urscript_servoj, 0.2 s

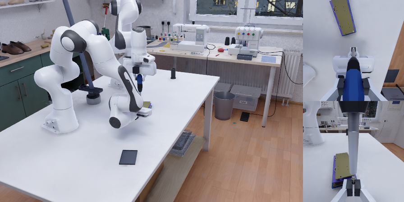R joints -18 30 22 142 89 71 9, 440 -126 859, 0 99 -12, 100 0 0, 3. L joints 43 13 8 110 -2 57 -38, 441 -115 1037, -1 -2 -100, 100 0 -1, 28. Camera 1158 -1452 1587, -40 82 -42, 90 42 -2
servoj([-0.3062, 0.5276, 0.3914, 2.4822, 1.5540, 1.2478, 0.1639]) # right
rq_move(246) # right
servoj([0.7538, 0.2311, 0.1464, 1.9171, -0.0274, 0.9862, -0.6610]) # left
rq_move(165) # left

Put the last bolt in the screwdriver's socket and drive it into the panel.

rq_move(236) # right
servoj([0.7534, 0.2278, 0.1468, 1.9132, -0.0269, 0.9923, -0.6610]) # left
rq_move(255) # left
